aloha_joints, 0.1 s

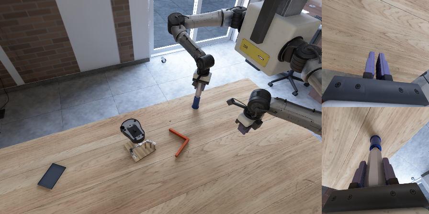R joints 86 24 -106 122 78 -78 55, 368 -43 935, 0 0 -100, 71 -71 0, 34. L joints 70 73 -72 126 85 -92 149, 399 349 1020, 0 0 -100, -99 -13 0, 8. Torso joints 362. Base. Camera 941 664 1701, -28 -62 -73, -92 39 2
[1.228, 1.280, -1.263, 2.194, 1.481, -1.606, 2.595, 0.09, 1.501, 0.416, -1.848, 2.126, 1.353, -1.355, 0.961, 0.36, 0.362, 0.000, 0.000, 0.000]

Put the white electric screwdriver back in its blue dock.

[1.219, 1.279, -1.269, 2.192, 1.472, -1.597, 2.593, 0.10, 1.484, 0.408, -1.870, 2.115, 1.327, -1.338, 0.967, 0.00, 0.367, 0.000, 0.000, 0.000]
